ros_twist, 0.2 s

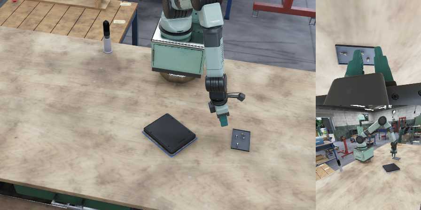R 385 251 84, -7 26 -96, -96 -29 -1, 22. Camera 1547 169 1249, -71 -12 -69, -20 98 3

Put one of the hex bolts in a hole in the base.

twist: {linear: {x: -0.039, y: 0.195, z: -0.003}, angular: {x: 0.41, y: 0.08, z: -0.55}}
gripper: {position: 0.020}
